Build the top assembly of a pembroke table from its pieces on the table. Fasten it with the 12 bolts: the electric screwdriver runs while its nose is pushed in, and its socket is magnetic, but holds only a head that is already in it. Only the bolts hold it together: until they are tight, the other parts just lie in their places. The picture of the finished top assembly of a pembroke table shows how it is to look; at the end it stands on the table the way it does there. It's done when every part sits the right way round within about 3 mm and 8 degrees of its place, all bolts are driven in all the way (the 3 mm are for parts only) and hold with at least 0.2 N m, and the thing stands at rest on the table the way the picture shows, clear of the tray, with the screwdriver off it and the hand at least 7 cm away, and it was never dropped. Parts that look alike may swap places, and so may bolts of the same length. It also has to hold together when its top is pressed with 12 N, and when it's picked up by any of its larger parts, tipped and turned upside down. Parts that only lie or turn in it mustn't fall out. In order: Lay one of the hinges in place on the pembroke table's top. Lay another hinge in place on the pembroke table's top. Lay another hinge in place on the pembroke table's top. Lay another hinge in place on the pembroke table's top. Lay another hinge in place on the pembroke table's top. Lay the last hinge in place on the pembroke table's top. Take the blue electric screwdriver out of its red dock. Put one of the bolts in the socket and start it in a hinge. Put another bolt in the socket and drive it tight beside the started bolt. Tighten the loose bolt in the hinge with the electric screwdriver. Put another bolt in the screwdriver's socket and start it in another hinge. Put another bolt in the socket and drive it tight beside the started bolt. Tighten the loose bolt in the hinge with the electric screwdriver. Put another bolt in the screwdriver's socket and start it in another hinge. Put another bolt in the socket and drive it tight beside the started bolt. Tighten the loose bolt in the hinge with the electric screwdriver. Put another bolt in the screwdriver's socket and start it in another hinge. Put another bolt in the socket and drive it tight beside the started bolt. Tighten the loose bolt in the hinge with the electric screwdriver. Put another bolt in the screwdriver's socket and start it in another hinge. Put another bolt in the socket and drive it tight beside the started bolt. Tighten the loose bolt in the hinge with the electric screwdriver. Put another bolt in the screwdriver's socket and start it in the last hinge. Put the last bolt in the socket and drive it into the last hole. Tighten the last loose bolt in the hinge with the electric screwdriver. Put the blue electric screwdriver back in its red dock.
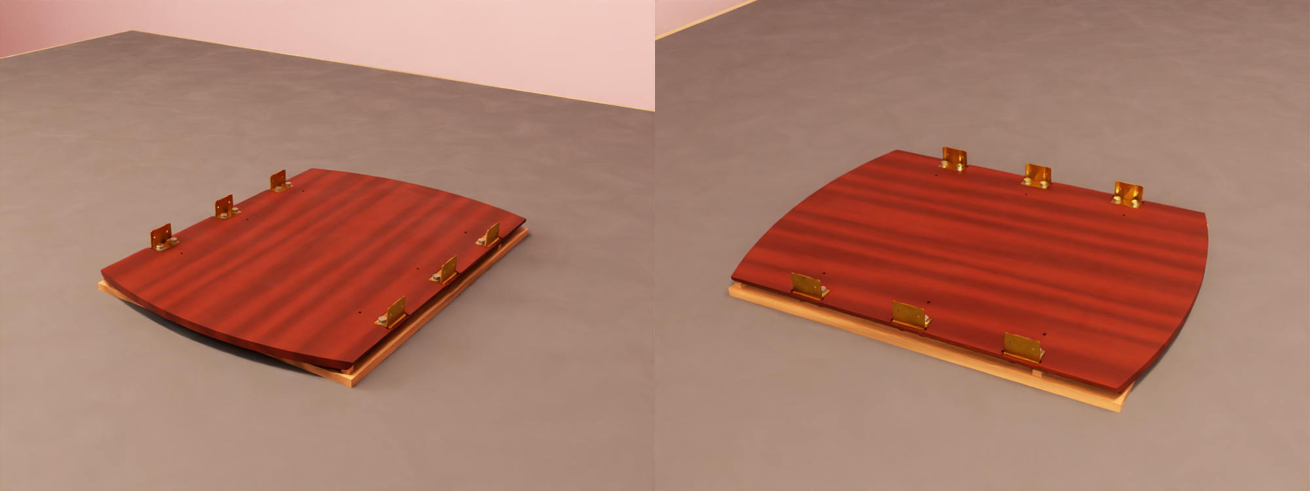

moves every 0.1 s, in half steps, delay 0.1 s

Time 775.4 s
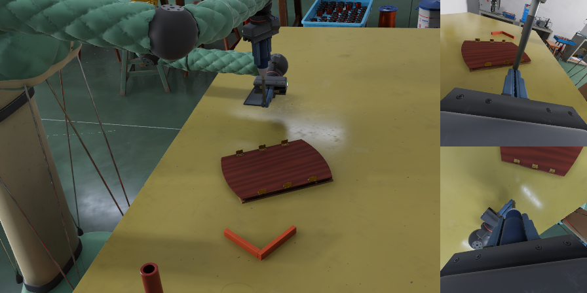C533 R521663622502600499424501435035e463591510 L520701622473522406404498527002e415680716

hold
hold
L498498499500500500514
L498498499500500500508
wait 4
R497494497 L498496501
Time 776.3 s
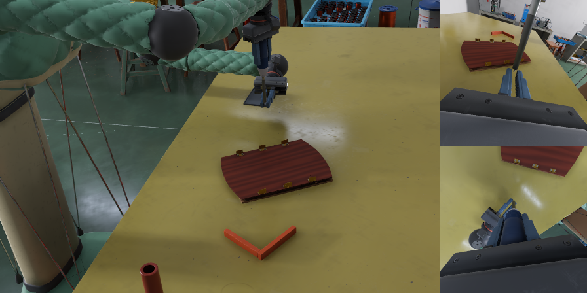C533 R521663622503600499424501435035e463591510 L520701622473521406404498527009e415680716

R495494491 L500496506
R494494479 L500496515504500501500
R493492458 L502496529514498505500
R491492438 L507494546523494508500
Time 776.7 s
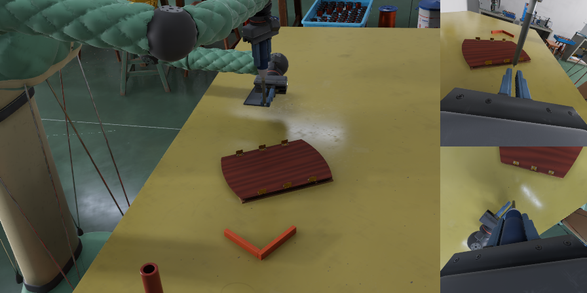C533 R521663619503600499424501435035e462591508 L520701624473523407404496527009e415679717

R489494416498500501500 L508494566538490510500
R488498404 L508492581549488513500
R488502397 L511494592556482516500
R487506394498500501500 L511496599561478516500
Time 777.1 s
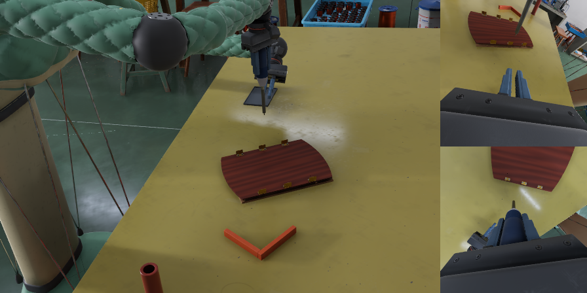C533 R519663601503600498424501435035e458590494 L523701639477548415403481516009e417670730

R487508392 L509502599564474513500
R486508396 L509506599561472512500
R486510390 L510512603562468508500
R489512391498500499500 L509516601562466506500
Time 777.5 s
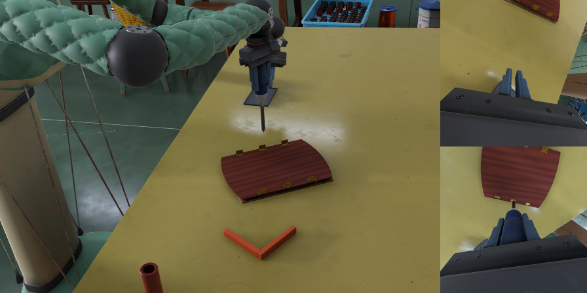C533 R517666578503600498424501434035e450590476 L526703661485579441406470485009e419653748

R488514389 L510522603561464502500
R488514396 L511526601558464499500
R488516396 L509526593551466496500
R488518397498500501500 L507522579544470494500
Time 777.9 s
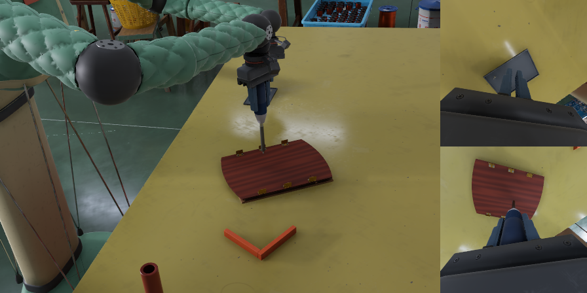C533 R515670555503600497424500434035e439590459 L529710683495597477415484450009e420641757

R489522408 L503518557534478495500
R491526422 L502512537522486496500
R494530440 L500504521512494497500
R495530458 L498500507
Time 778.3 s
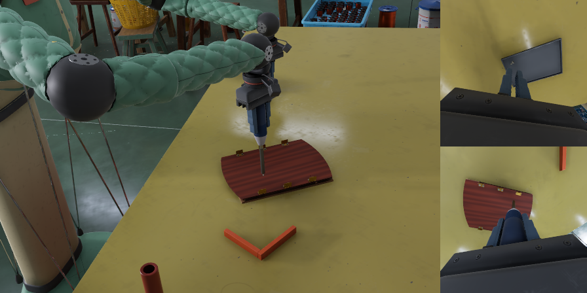C533 R513676537503600496424500434035e430591448 L530714695500600498423499436009e421638759

R496524476
R499514490
R499504498
hold
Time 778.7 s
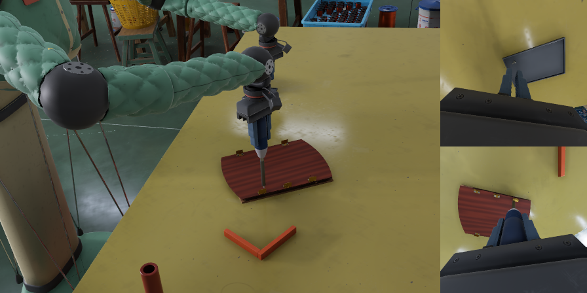C533 R513681532503600496424500434035e427594446 L530714695500600499423500436009e421638759

hold
hold
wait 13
R498498499
R495504497
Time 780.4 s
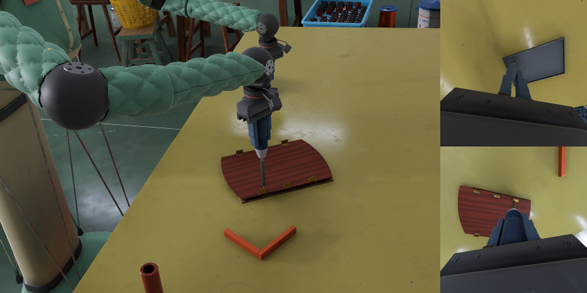C533 R513681532503600496424500434035e427594446 L530714695500600499423500436009e421638759

R495506497
R497504497
R497500497
R498500499
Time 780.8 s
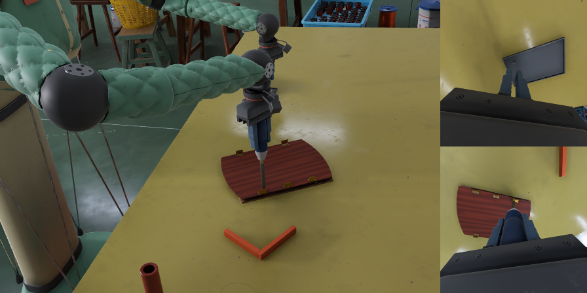C533 R513683532503600496424500434035e427595446 L530714695500600499423500436009e421638759

hold
R498498499
R496500499
R498494499 L498496499
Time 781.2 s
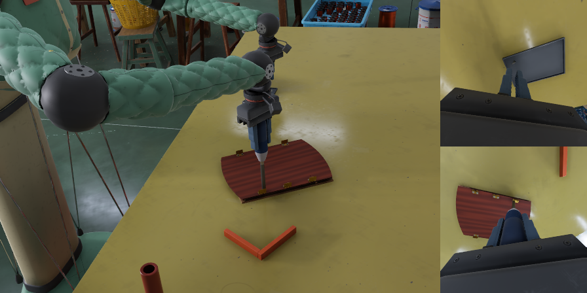C533 R513684532503600496424500434035e427595446 L530714695500600499423500436009e421638759

hold
hold
hold
hold
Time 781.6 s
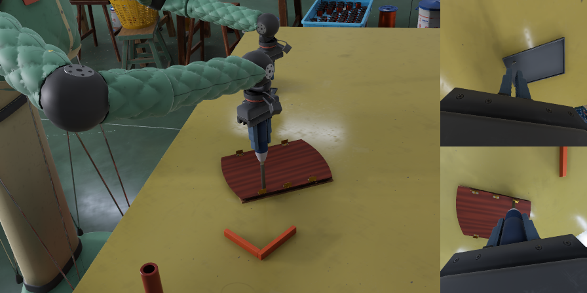C533 R513684532503600496424500434035e427595446 L530714695500600499423500436009e421638759

R496494499
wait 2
R498496499
R497498497
hold
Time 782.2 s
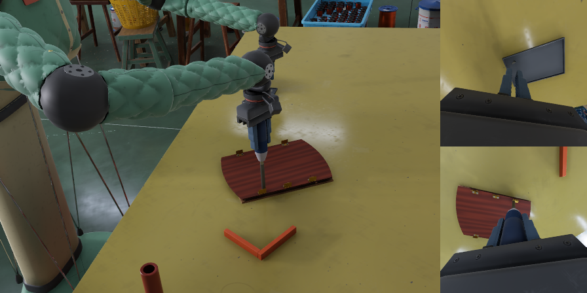C533 R513684532503600496424500434035e426595446 L530714695500600499423500436009e421638759

R496498499
hold
R498498499
R499498496500500500500
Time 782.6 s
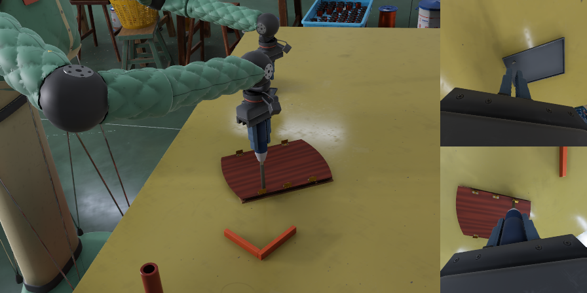C533 R513684532504600496424500434035e426595446 L530714695500600499423500436009e421638759

R498498499
hold
hold
R499496498
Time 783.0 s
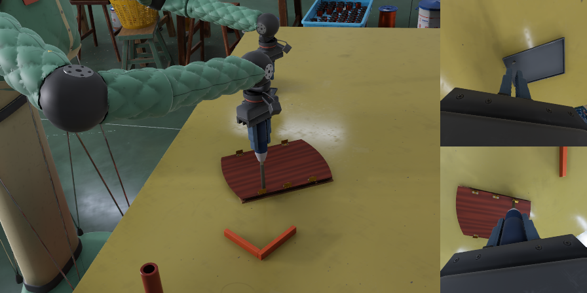C533 R513684532503600496424500434035e426595446 L530714695500600499423500436009e421638759

hold
R498496499
hold
R496494499
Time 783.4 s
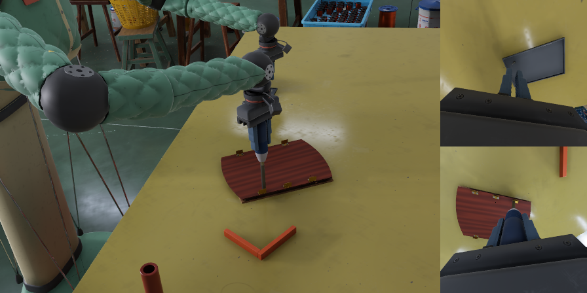C533 R513684532503600496424500434035e426595446 L530714695500600499423500436009e421638759

hold
hold
Re501532510
hold
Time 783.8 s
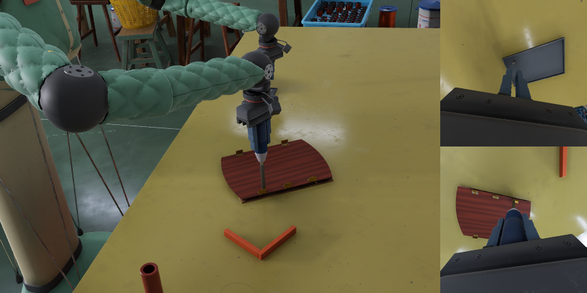C533 R513684532503600496424500434035e426595446 L530714695500600499423500436009e421638759

R498498499
R498496501
hold
R497496497
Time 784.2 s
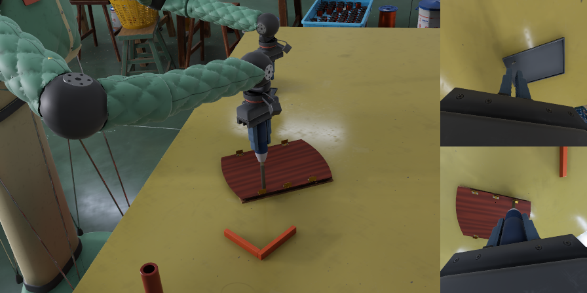C533 R513684532503600496424500434035e425599446 L530714695500600499423500436009e421638759

R497496497
R496498499
R498498501
R500498500
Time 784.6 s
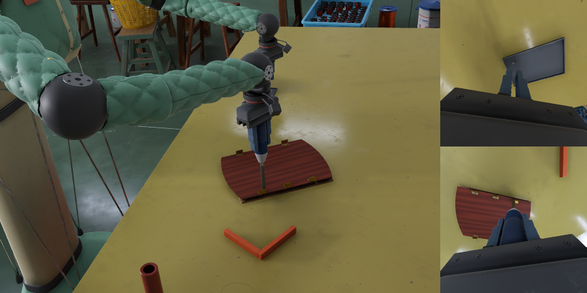C533 R513685532503600496424500434035e425599446 L530714695500600499423500436009e421638759

R498498499
R495498497
hold
R498498499
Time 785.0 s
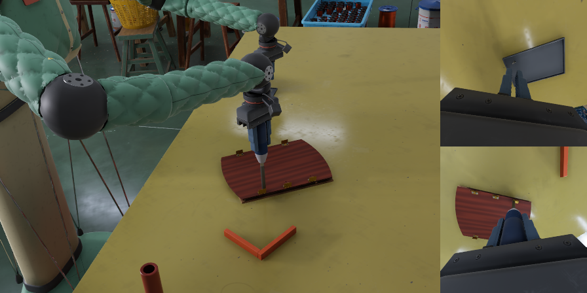C533 R513685532504600496424500434035e425599446 L530714695500600499423500436009e421638759

hold
hold
hold
hold
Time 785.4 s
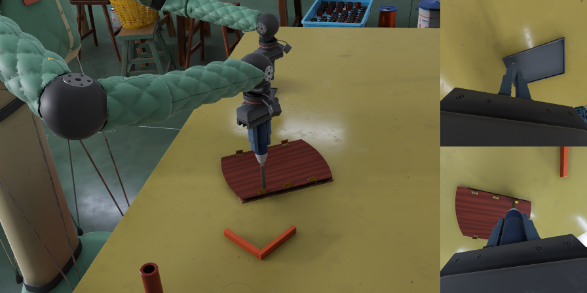C533 R513685532504600496424500434035e425599446 L530714695500600499423500436009e421638759

Re501528512
hold
hold
hold
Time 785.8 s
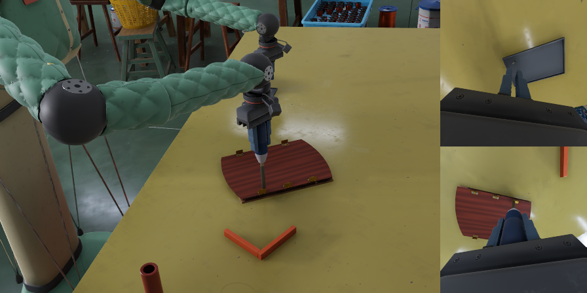C533 R513685532503600496425500434035e424602446 L530714695500600499423500436009e421638759

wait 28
R498500499 L498500499
R498504499 L499508496
R498508499 L499520496500498500500
R498510499 L501532496500496500500
